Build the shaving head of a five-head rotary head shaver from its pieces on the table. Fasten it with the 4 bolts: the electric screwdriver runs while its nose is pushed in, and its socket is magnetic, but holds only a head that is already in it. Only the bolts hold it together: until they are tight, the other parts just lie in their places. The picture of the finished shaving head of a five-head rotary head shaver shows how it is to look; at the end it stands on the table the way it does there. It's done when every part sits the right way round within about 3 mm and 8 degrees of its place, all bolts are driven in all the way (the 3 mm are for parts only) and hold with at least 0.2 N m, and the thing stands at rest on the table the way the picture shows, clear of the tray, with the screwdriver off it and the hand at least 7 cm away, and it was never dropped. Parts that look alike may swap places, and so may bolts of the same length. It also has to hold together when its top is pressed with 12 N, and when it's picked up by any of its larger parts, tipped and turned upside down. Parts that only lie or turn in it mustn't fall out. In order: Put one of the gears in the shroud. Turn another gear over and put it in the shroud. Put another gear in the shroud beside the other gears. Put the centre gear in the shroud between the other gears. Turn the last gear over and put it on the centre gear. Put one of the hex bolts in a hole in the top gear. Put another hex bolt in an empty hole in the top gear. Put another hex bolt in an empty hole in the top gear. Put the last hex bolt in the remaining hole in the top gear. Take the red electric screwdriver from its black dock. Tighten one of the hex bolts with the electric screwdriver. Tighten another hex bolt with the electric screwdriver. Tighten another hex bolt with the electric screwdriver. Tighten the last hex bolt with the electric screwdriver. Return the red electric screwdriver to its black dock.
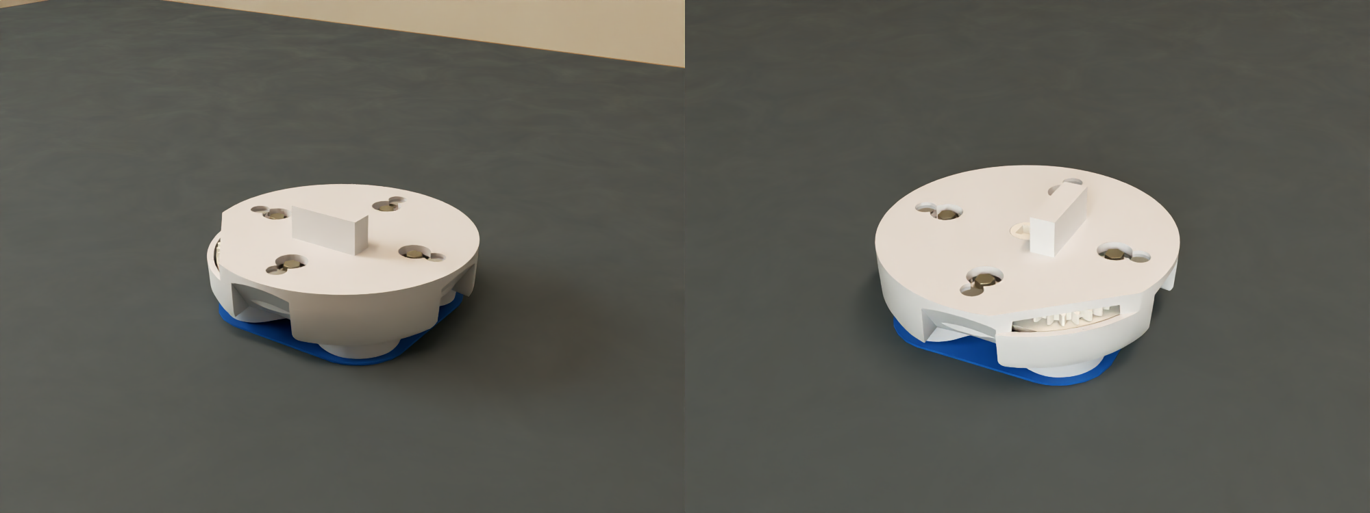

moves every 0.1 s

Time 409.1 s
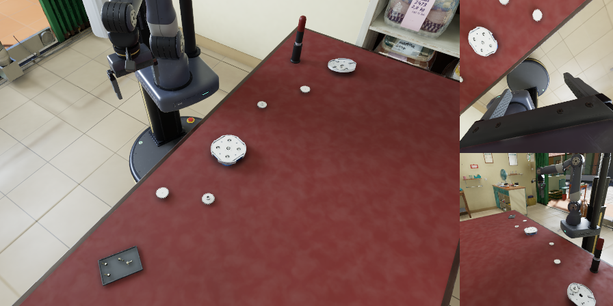C552 R431670443500600500416500446110e440595526

hold
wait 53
R500501499500500500460
R501503497500500500460
R502508493500500500460
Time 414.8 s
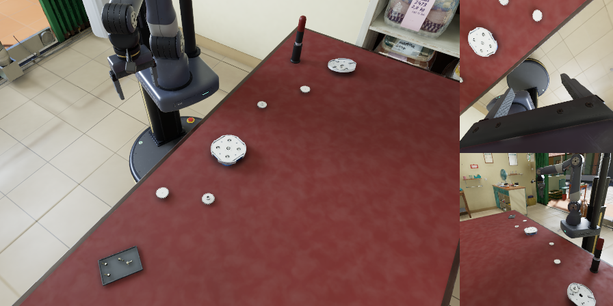C552 R431671442500600500416500446094e440595525

R503515487500500500460
R505521482
R507527476
R507532472
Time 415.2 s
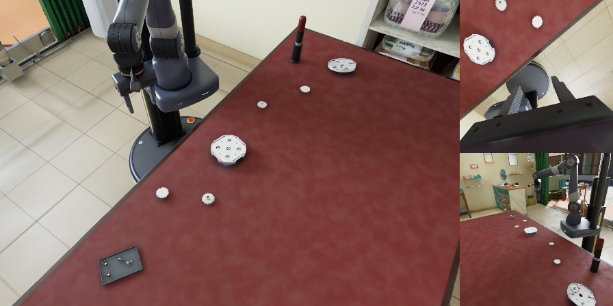C552 R434682433500600501416500446059e439596515

R507534470500501500500
R508533470
R508533471
R508533470
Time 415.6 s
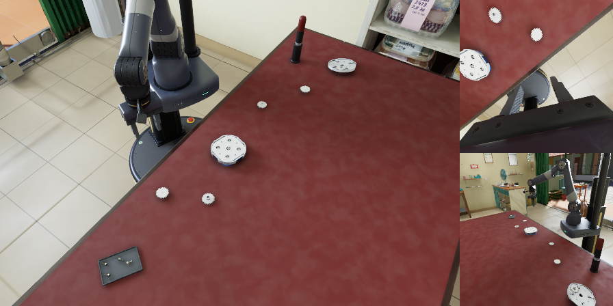C552 R437697420500600501416500446059e439601498

R508534470499501500500
R509534471
R508533471
R508533471
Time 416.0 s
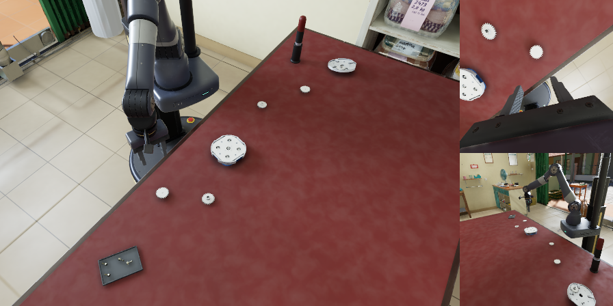C552 R441712407500600501415500447059e440609481

R508533470
R507532472
R506528476
R505522481499501500500
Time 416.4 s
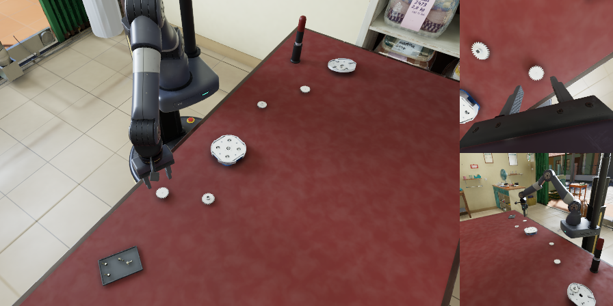C552 R444725395500600501415500447059e442620467

R504515487
R503508493
R501503497
hold
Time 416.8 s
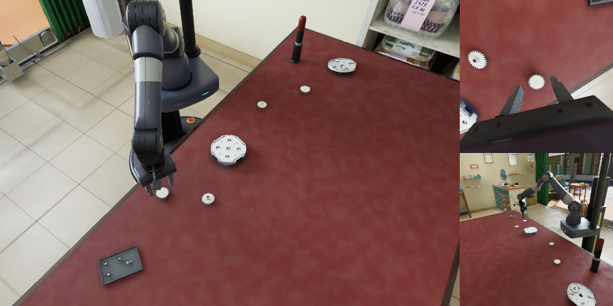C552 R445729392500600500415500448059e442624463

hold
hold
hold
R500499501
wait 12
R499502502500501499493
R499507504500503499500
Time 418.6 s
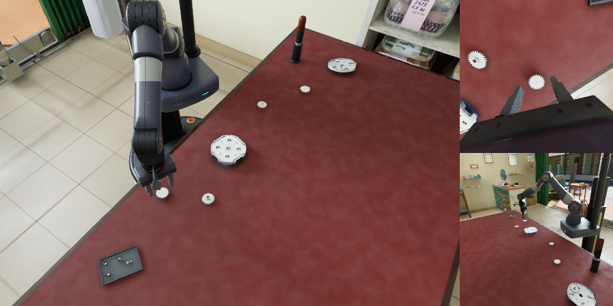C552 R445729392500600500414500448054e442624463

R498514506500505500500
R497520508500506500500
R497521508500506500500
R498516505
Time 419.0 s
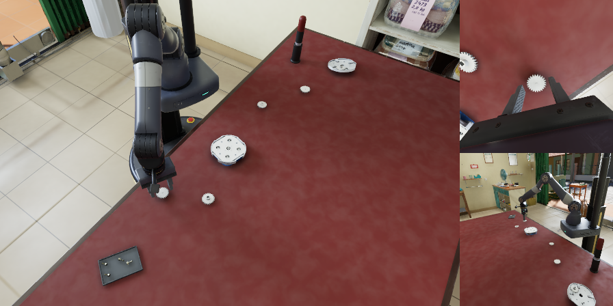C552 R444737395500600500410500456052e442626461

R499511502500501500500
R500505501
R500502501
R500501501
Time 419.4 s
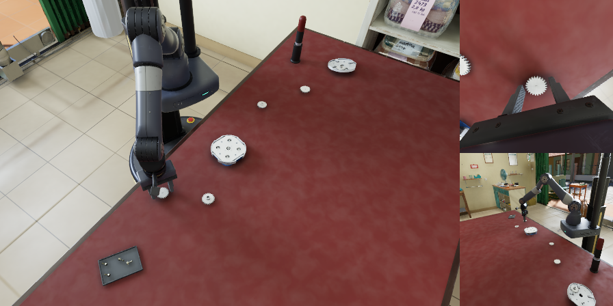C552 R444740395500600500410500457052e442628460

R500500501500500500460
R500499501500500500460
R500499501500500500460
R500499500500500500490
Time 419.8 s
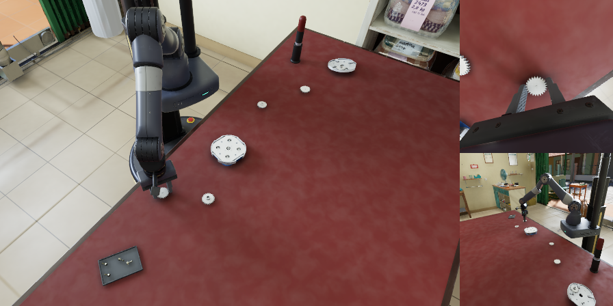C552 R444741395500600501410500457041e442628460

R499499500499500500490
R499500501499500500490
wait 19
R500499501
R500496500
